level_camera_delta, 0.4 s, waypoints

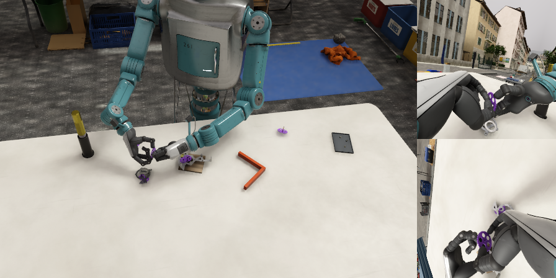R -165 1019 889, 96 3 -27, -15 88 -45, 21, tips 16 21 107, 17 71 107, 7 44 69. L -169 1020 885, -86 49 14, 32 32 89, 0, tips 18 -38 106, 20 -52 108, 6 -44 67. Base. Camera 1876, 3 72 69, 100 -4 0

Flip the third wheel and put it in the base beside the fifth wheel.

R500500500500500500504t500497500i500503500m500500500 L500500500t501497499i500504498m500500500 B500500500
